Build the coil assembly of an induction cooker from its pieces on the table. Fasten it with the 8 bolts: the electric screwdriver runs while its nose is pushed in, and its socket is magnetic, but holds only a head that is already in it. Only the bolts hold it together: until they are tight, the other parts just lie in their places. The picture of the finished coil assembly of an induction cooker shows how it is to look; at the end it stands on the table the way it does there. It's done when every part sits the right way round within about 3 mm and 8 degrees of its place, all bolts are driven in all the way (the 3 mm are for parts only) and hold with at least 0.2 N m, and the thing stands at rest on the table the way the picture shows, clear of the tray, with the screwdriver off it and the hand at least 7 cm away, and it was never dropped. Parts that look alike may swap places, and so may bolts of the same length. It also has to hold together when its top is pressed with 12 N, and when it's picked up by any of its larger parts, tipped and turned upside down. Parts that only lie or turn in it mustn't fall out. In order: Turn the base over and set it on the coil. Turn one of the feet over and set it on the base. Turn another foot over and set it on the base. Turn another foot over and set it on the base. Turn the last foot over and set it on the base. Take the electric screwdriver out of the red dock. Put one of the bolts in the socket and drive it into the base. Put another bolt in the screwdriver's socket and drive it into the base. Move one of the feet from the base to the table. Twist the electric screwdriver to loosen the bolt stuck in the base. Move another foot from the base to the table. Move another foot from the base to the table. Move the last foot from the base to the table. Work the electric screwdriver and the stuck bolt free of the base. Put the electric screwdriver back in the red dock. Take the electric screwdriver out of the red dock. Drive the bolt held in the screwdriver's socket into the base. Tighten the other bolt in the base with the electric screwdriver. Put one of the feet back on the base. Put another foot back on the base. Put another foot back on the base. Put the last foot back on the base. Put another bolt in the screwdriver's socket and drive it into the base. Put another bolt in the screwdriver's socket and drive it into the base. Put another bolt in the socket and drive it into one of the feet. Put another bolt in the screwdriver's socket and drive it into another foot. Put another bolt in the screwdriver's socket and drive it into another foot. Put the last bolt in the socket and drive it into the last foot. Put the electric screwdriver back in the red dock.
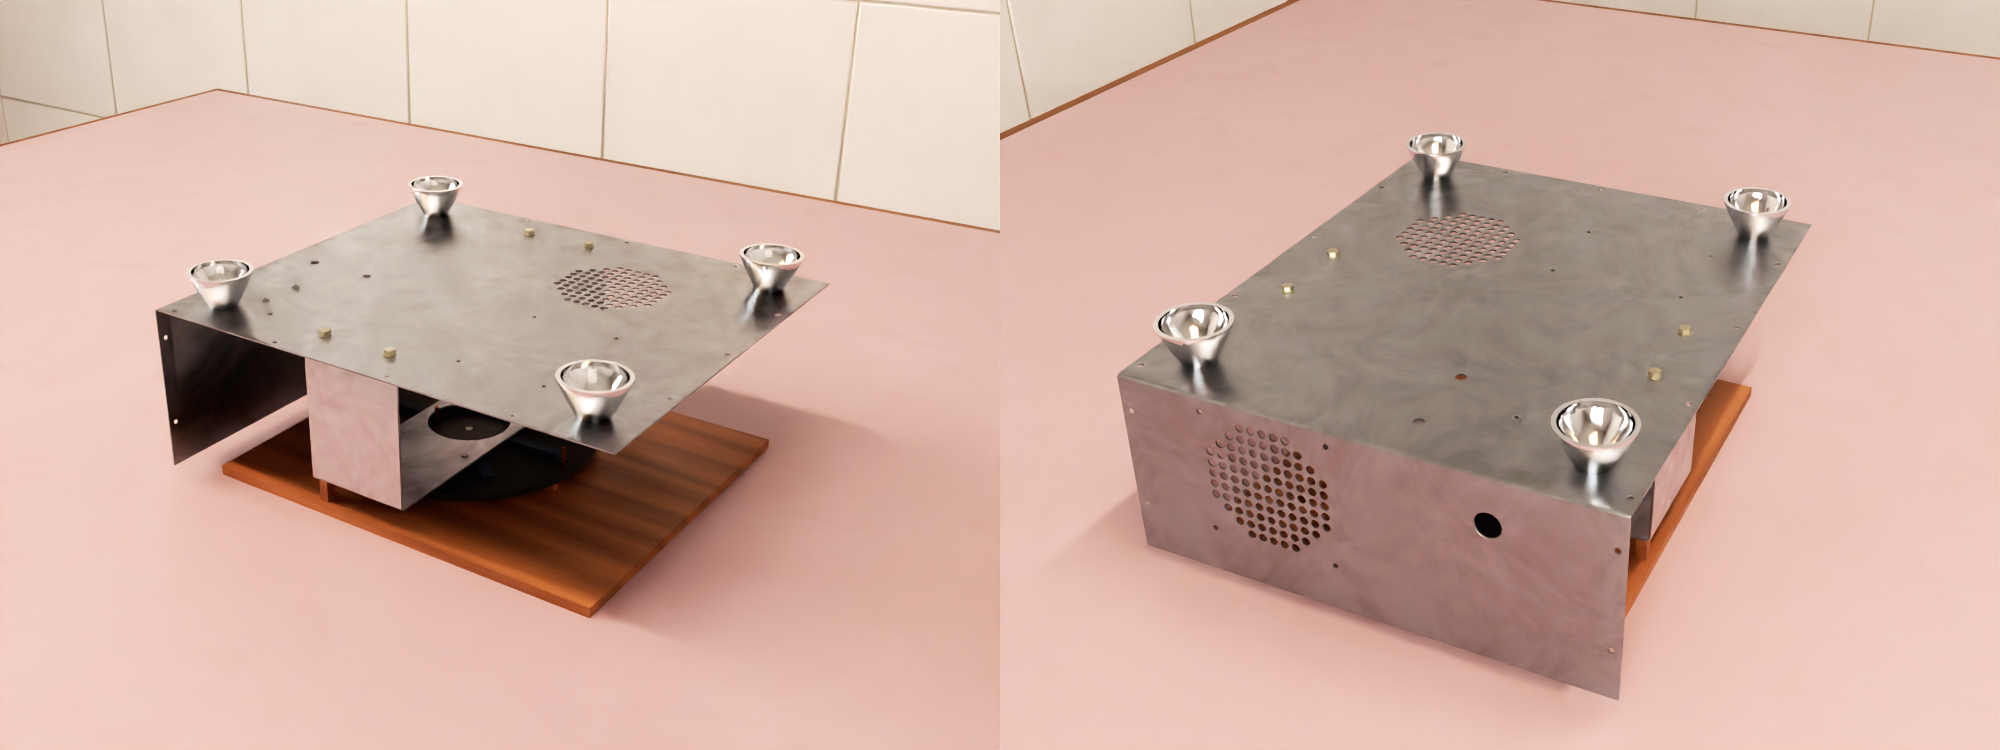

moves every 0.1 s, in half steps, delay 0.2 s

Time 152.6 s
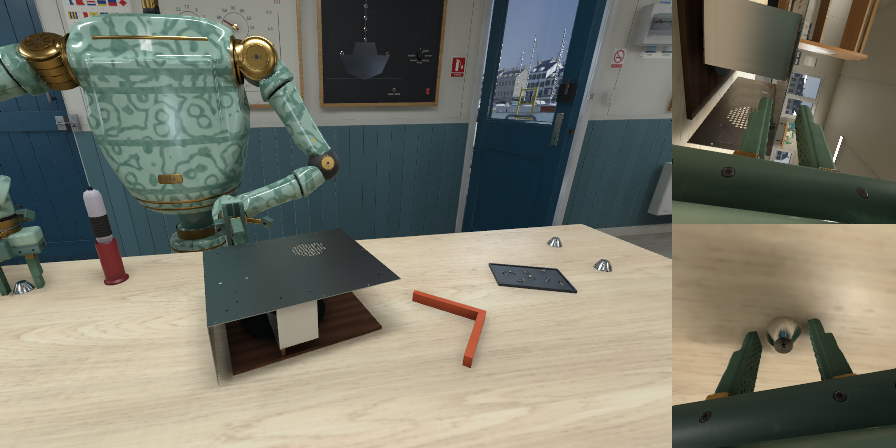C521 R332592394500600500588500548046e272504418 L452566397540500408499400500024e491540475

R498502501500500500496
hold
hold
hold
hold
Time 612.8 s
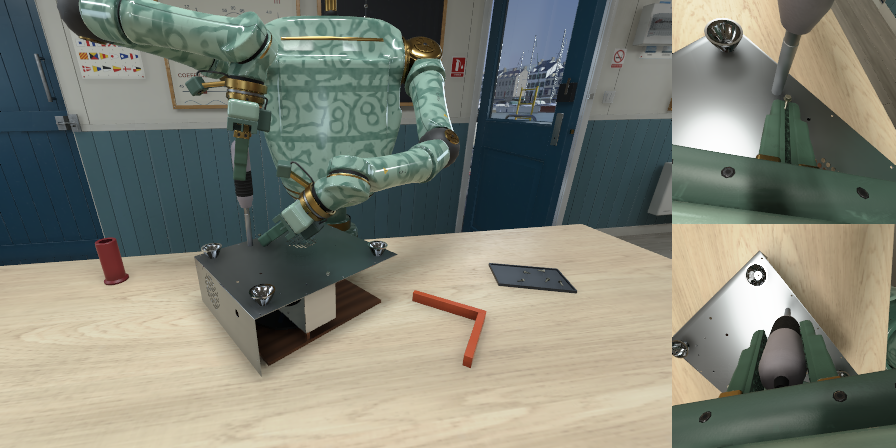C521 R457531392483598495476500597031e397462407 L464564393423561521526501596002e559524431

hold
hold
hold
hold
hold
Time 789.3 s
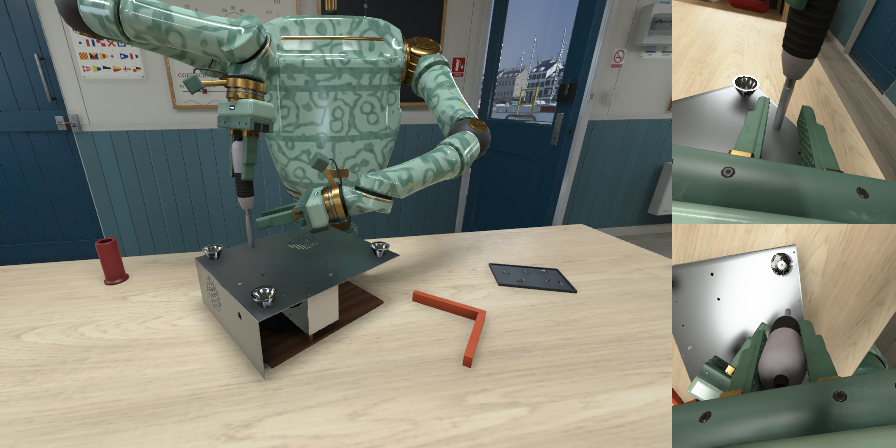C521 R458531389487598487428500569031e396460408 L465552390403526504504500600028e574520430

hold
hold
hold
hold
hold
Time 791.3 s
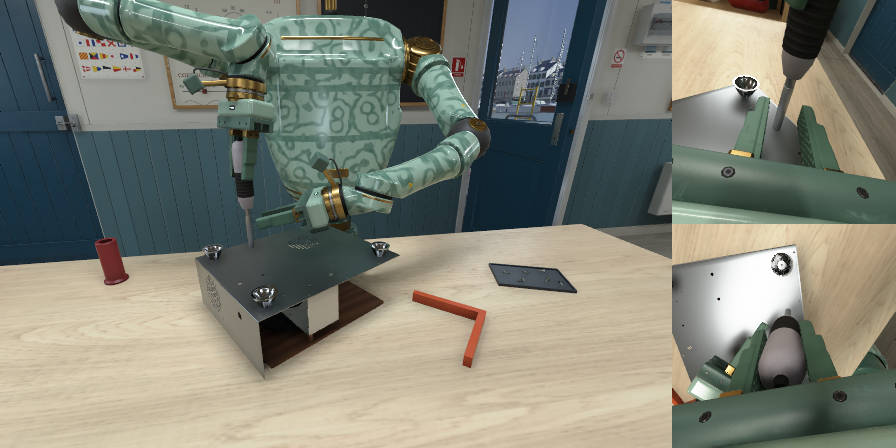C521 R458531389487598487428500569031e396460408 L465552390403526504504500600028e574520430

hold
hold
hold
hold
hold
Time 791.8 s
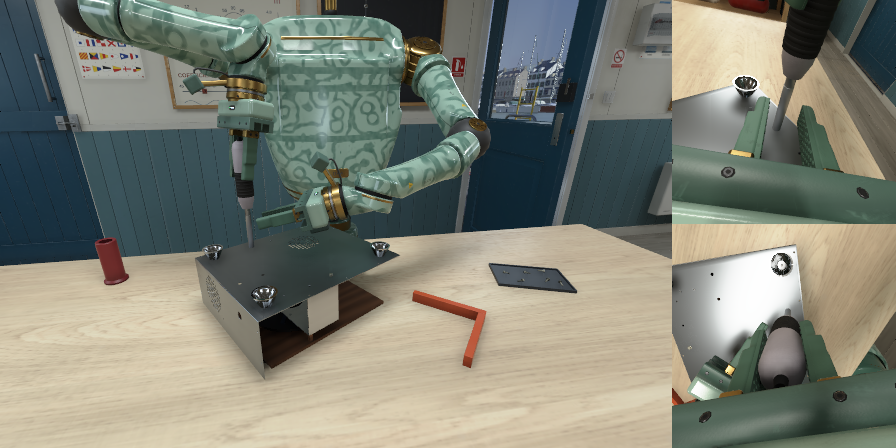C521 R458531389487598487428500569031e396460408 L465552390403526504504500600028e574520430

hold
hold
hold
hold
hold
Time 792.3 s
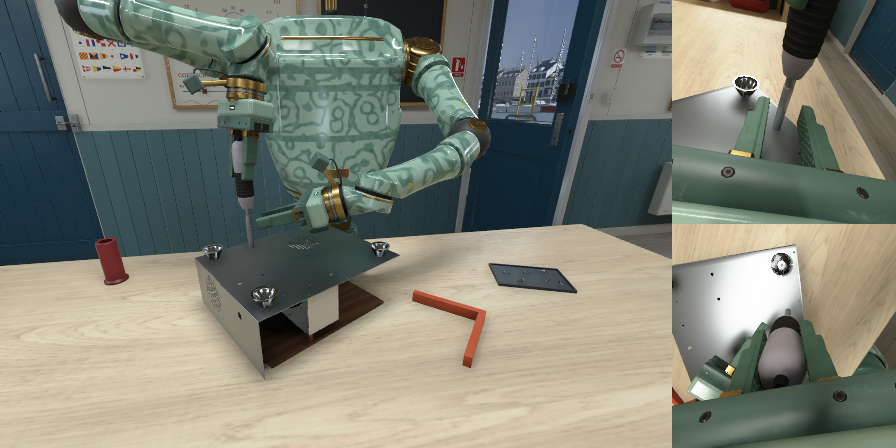C521 R458531389487598487428500569031e396460408 L465552390403526504504500600028e574520430

hold
hold
hold
hold
hold
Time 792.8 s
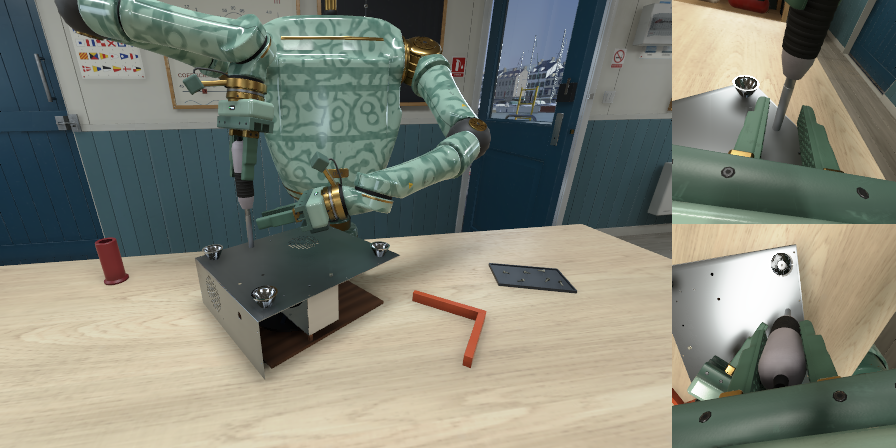C521 R458531389487598487428500569031e396460408 L465552390403526504504500600028e574520430

hold
hold
hold
hold
hold
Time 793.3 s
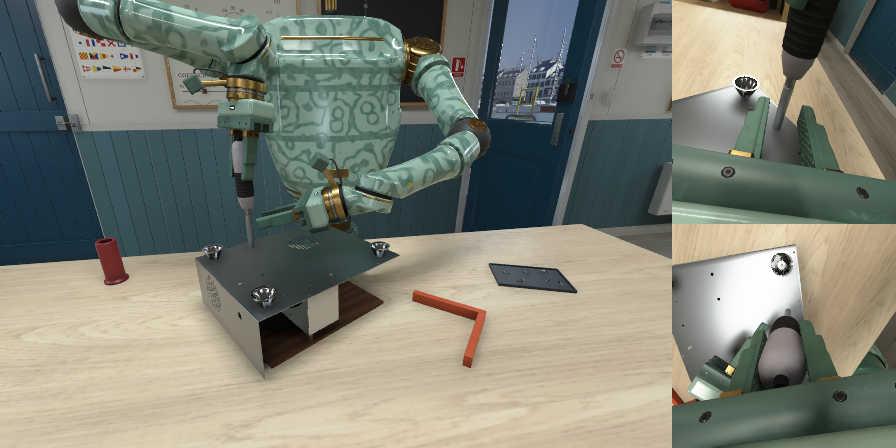C521 R458531389487598487428500569031e396460408 L465552390403526504504500600028e574520430

hold
hold
hold
hold
hold
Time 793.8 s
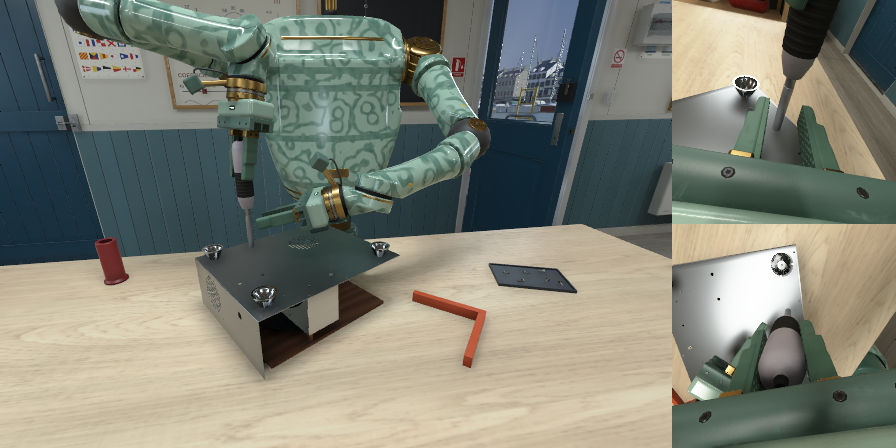C521 R458531389487598487428500569031e396460408 L465552390403526504504500600028e574520430

hold
hold
hold
hold
hold
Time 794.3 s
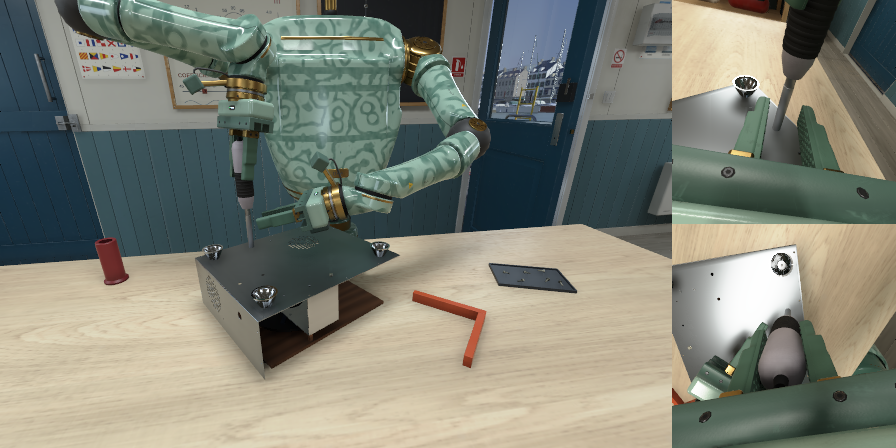C521 R458531389487598487428500569031e396460408 L465552390403526504504500600028e574520430

hold
hold
hold
hold
hold
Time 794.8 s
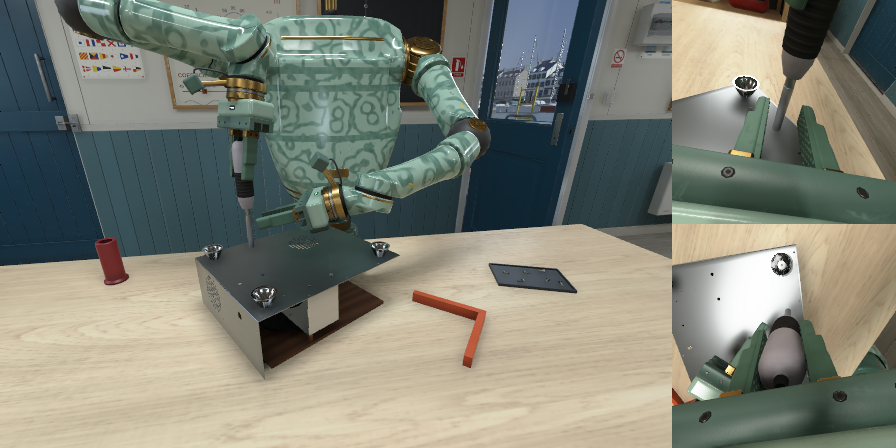C521 R458531389487598487428500569031e396460408 L465552390403526504504500600028e574520430

hold
hold
hold
hold
hold
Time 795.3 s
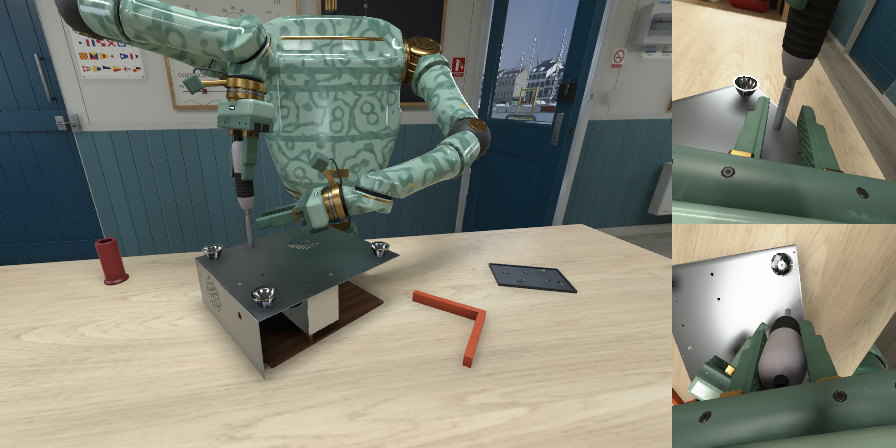C521 R458531389487598487428500569031e396460408 L465552390403526504504500600028e574520430

hold
hold
hold
hold
hold
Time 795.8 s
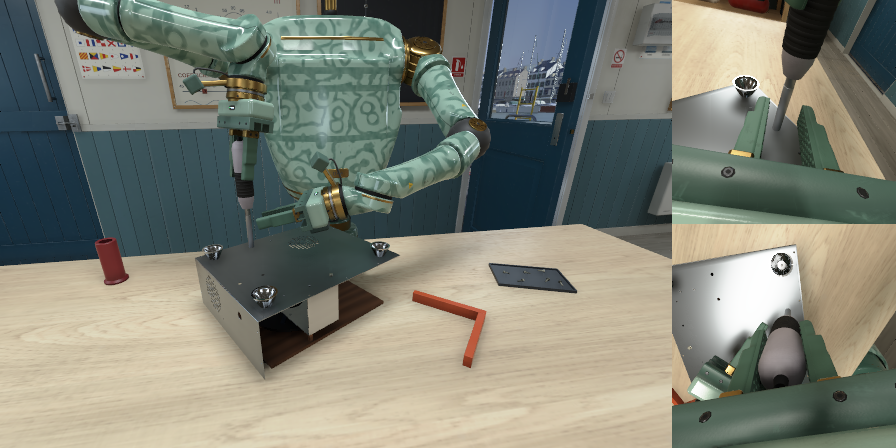C521 R458531389487598487428500569031e396460408 L465552390403526504504500600028e574520430

hold
hold
hold
hold
hold
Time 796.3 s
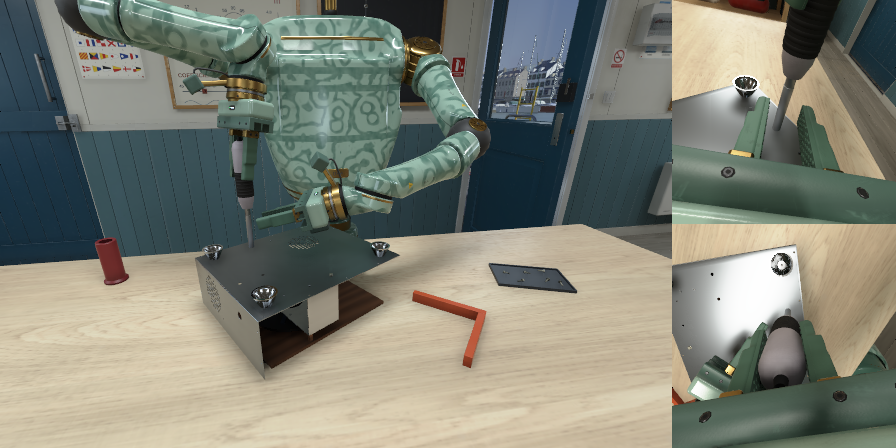C521 R458531389487598487428500569031e396460408 L465552390403526504504500600028e574520430

hold
hold
hold
hold
hold
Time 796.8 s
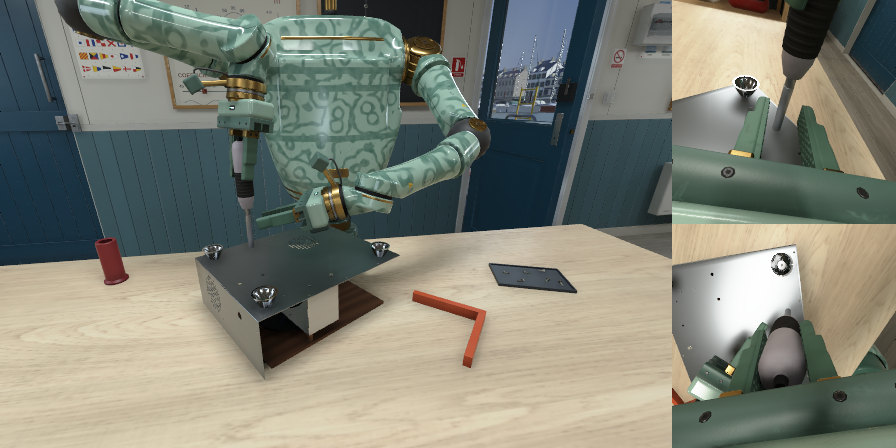C521 R458531389487598487428500569031e396460408 L465552390403526504504500600028e574520430

hold
hold
hold
hold
hold
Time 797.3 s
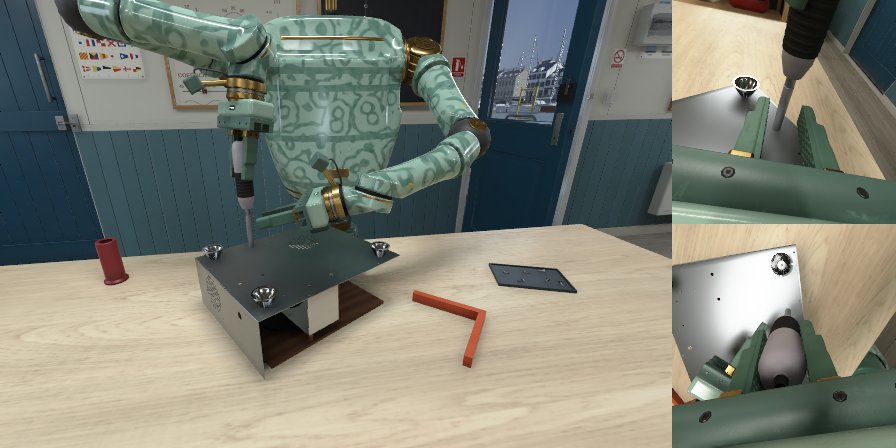C521 R458531389487598487428500569031e396460408 L465552390403526504504500600028e574520430

hold
hold
hold
hold
hold
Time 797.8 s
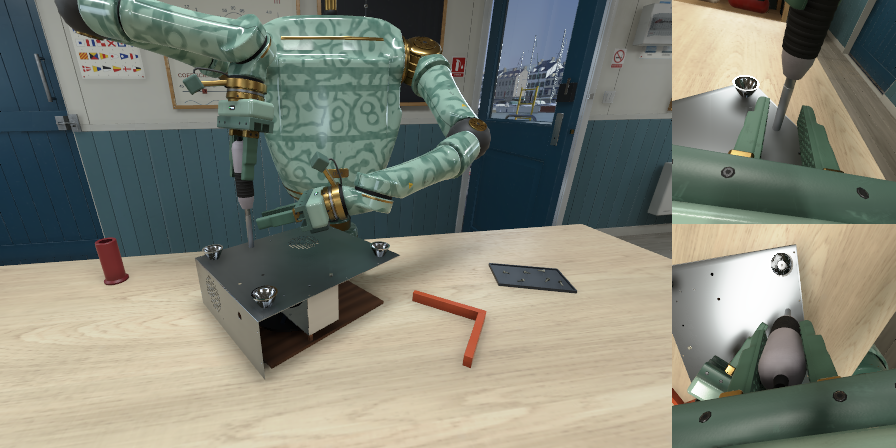C521 R458531389487598487428500569031e396460408 L465552390403526504504500600028e574520430

hold
hold
hold
hold
hold
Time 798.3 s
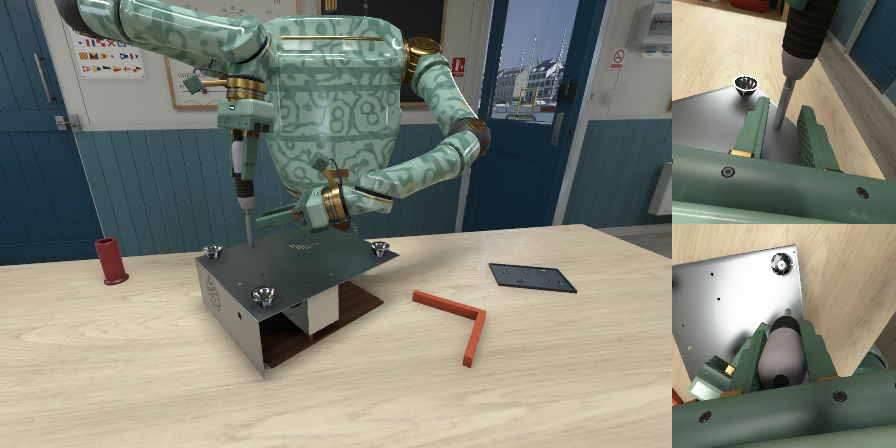C521 R458531389487598487428500569031e396460408 L465552390403526504504500600028e574520430

hold
hold
hold
hold
hold
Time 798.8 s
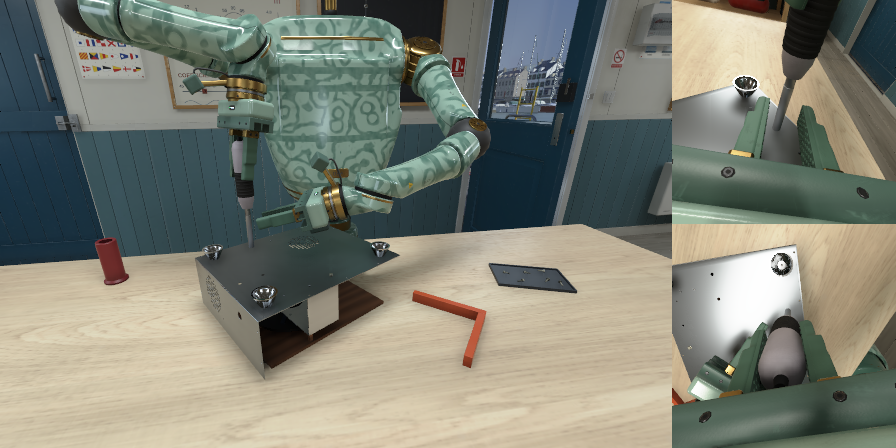C521 R458531389487598487428500569031e396460408 L465552390403526504504500600028e574520430

hold
hold
hold
hold
hold
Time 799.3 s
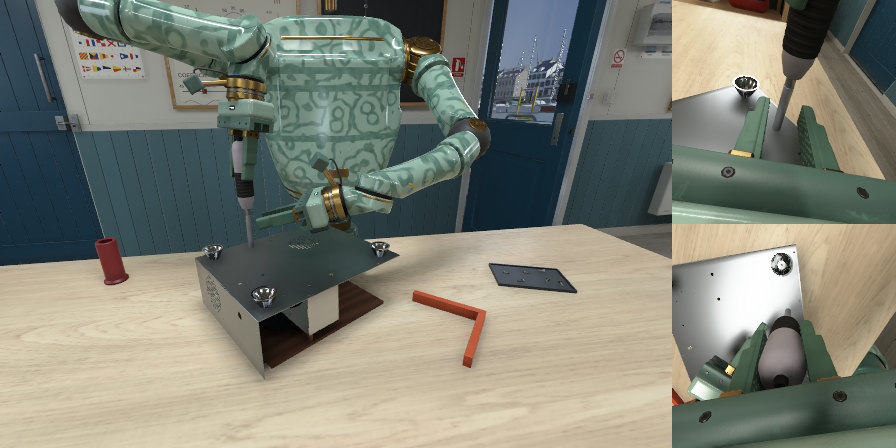C521 R458531389487598487428500569031e396460408 L465552390403526504504500600028e574520430

hold
hold
hold
hold
hold
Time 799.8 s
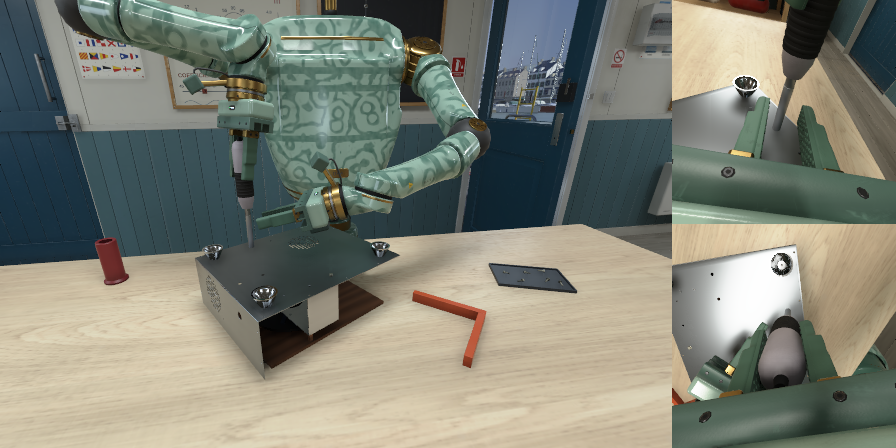C521 R458531389487598487428500569031e396460408 L465552390403526504504500600028e574520430

hold
hold
hold
hold
hold
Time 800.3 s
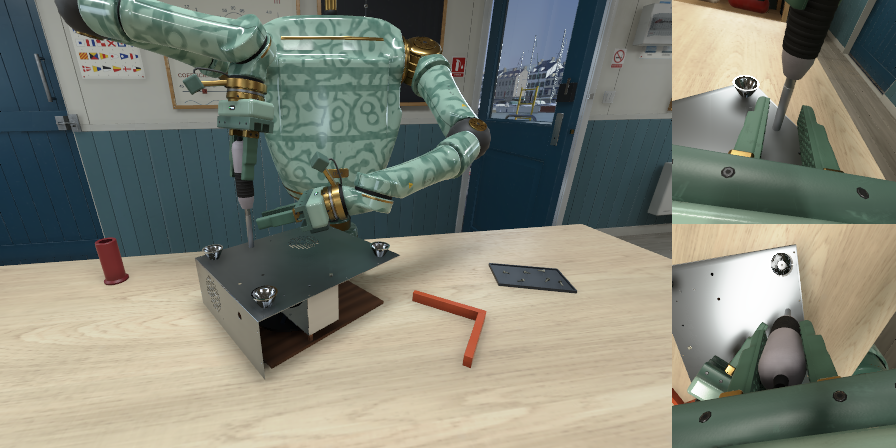C521 R458531389487598487428500569031e396460408 L465552390403526504504500600028e574520430

hold
hold
hold
hold
hold
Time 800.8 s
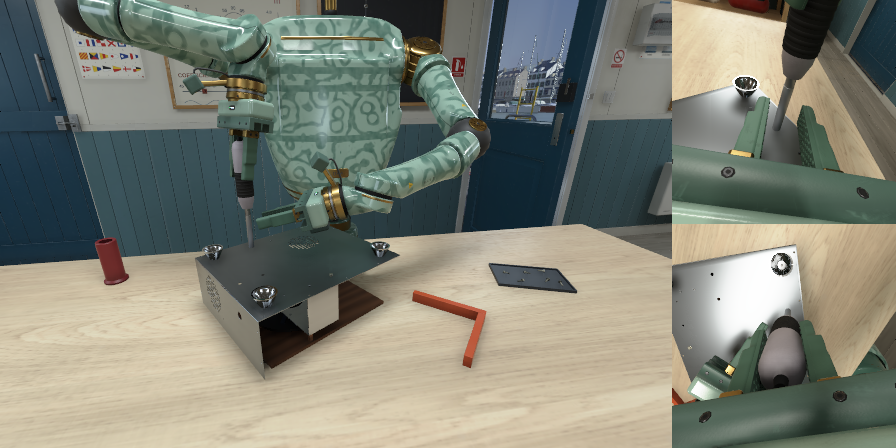C521 R458531389487598487428500569031e396460408 L465552390403526504504500600028e574520430

hold
hold
hold
hold
hold
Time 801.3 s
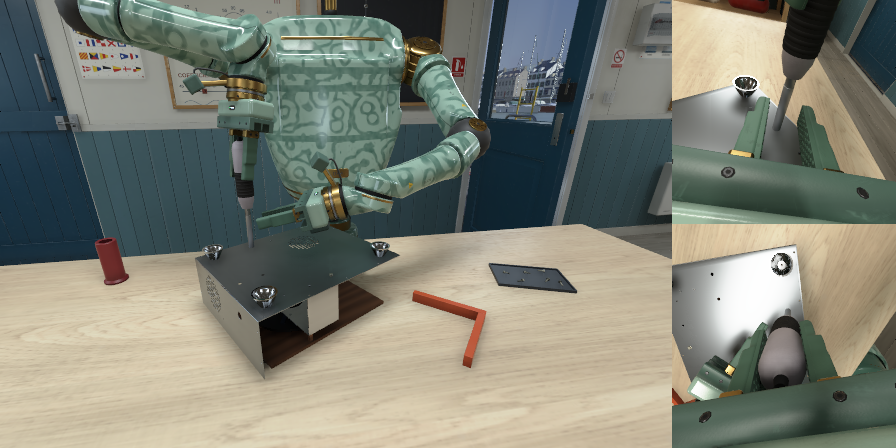C521 R458531389487598487428500569031e396460408 L465552390403526504504500600028e574520430

hold
hold
hold
hold
hold
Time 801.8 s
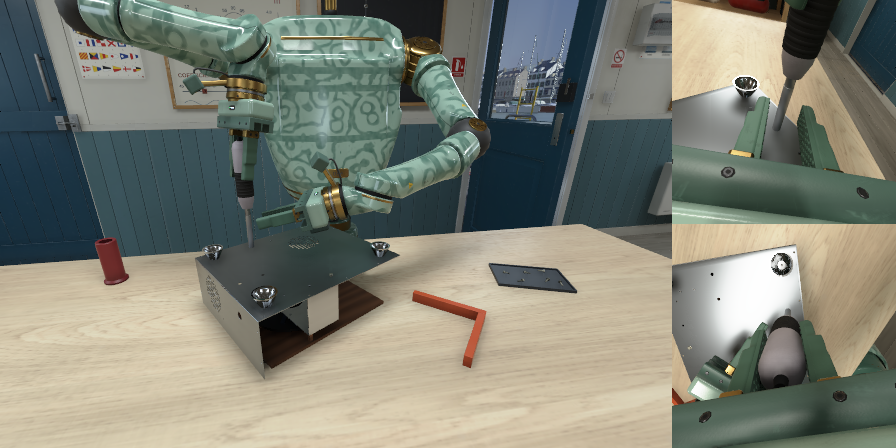C521 R458531389487598487428500569031e396460408 L465552390403526504504500600028e574520430

hold
hold
hold
hold
hold
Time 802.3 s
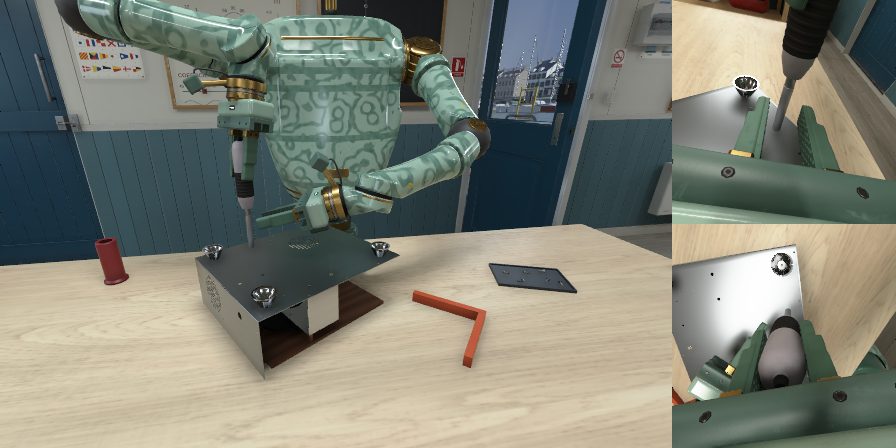C521 R458531389487598487428500569031e396460408 L465552390403526504504500600028e574520430

hold
hold
hold
hold
hold
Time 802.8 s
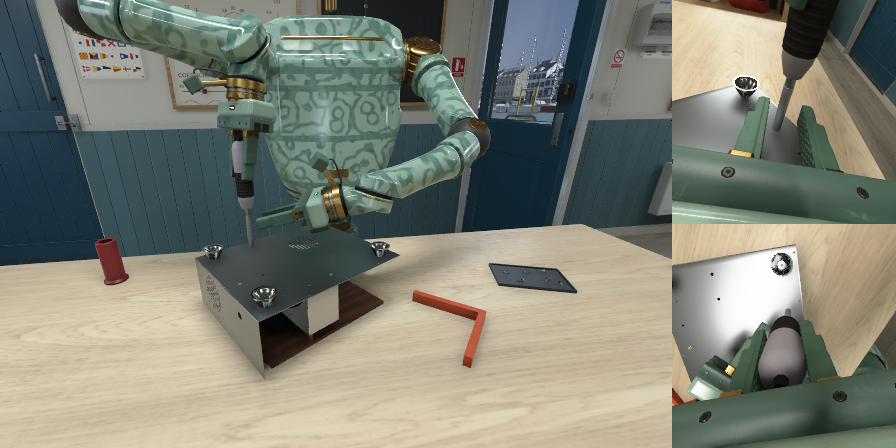C521 R458531389487598487428500569031e396460408 L465552390403526504504500600028e574520430

hold
hold
hold
hold
hold
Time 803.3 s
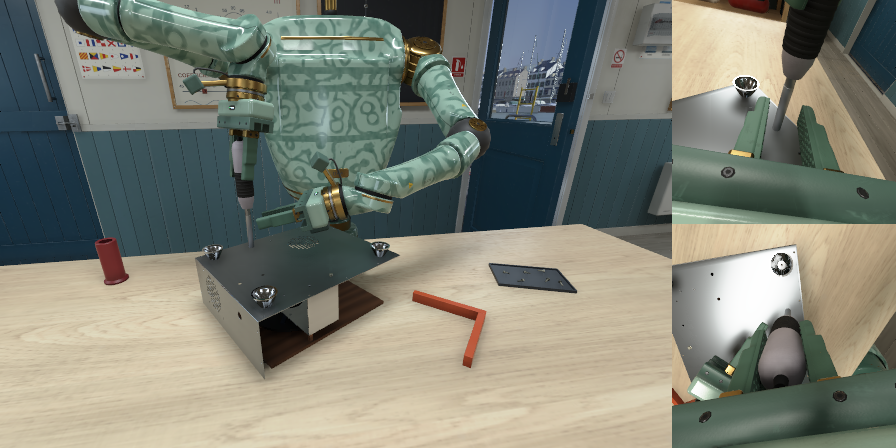C521 R458531389487598487428500569031e396460408 L465552390403526504504500600028e574520430

hold
hold
hold
hold
hold
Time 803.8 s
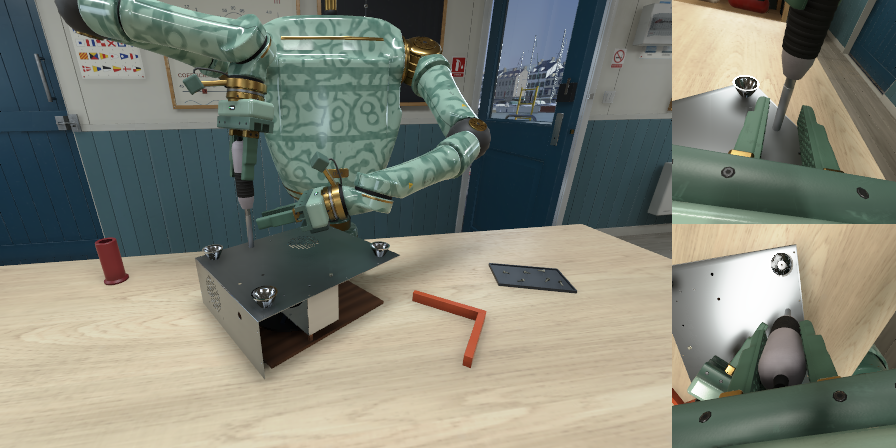C521 R458531389487598487428500569031e396460408 L465552390403526504504500600028e574520430

hold
hold
hold
hold
hold
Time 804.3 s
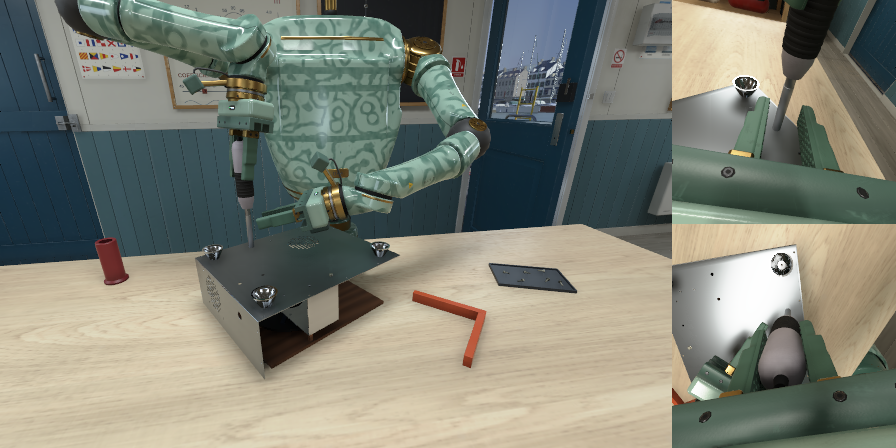C521 R458531389487598487428500569031e396460408 L465552390403526504504500600028e574520430

L501498502500500500492
L495502503
L486508504
L479510503e475516505
L476510503
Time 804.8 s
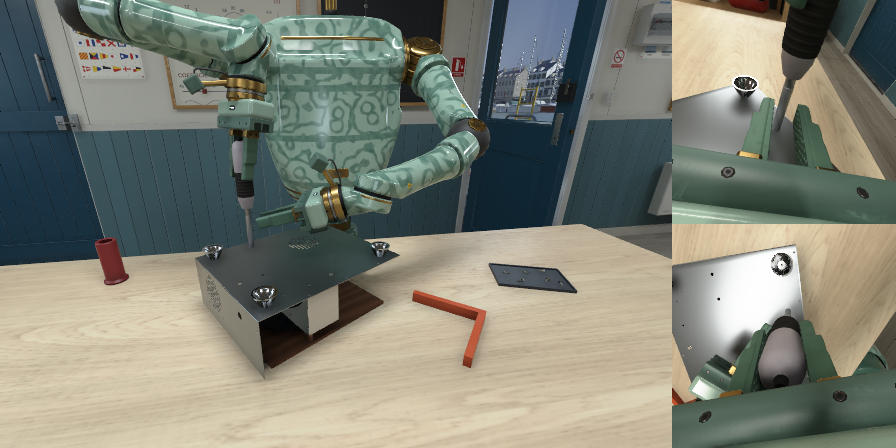C521 R458531389487598487428500569031e396460408 L464553390403526504504500600020e573520430

L477512504
L479508503
L486506504
hold
hold
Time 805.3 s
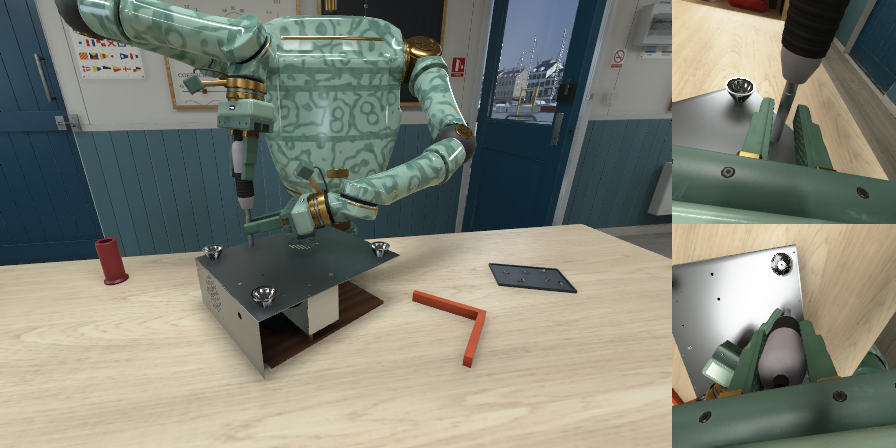C521 R458531389487598487428500569031e396460408 L458555391403526504504500600020e567523431

L500500500
hold
hold
hold
hold
